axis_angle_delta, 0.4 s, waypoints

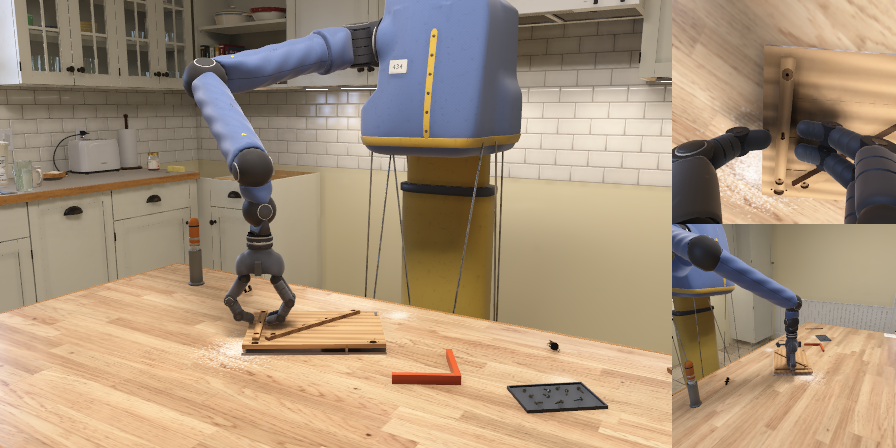R 787 -83 34, 3 0 -100, -55 83 -1, 27, tips 0 -26 158, 15 24 160, -15 24 160. Base. Camera 1829 785 523, -83 -53 -19, -54 84 0

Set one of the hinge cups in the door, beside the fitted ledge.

position: -0.1 0.0 5.3; rotation: -0.25 0.97 0.01 1.6; gripper: 2.8; thumb: 0.0 0.1 0.0; index: 0.0 0.0 0.0; middle: 0.0 0.0 0.0
